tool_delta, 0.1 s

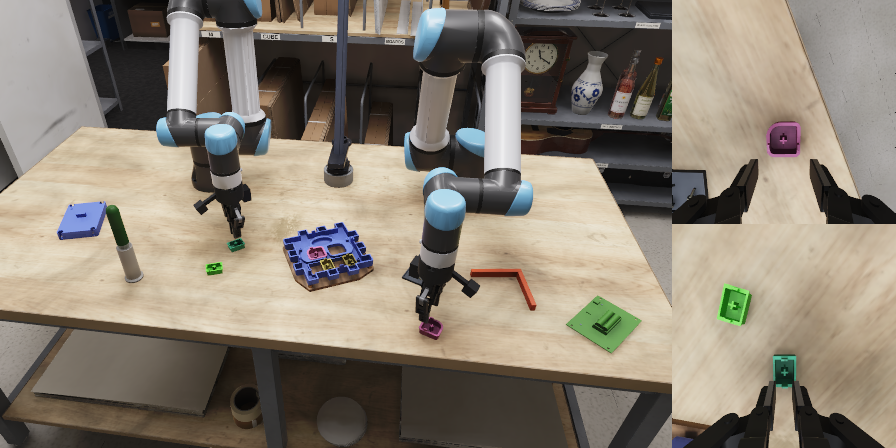R -284 847 1105, 0 100 -1, -51 1 86, 17. L 210 839 798, 0 100 1, -52 1 -85, 54. Camera 917, 0 60 80, 100 0 0

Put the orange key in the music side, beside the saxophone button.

R494501514500500500500 L500500500
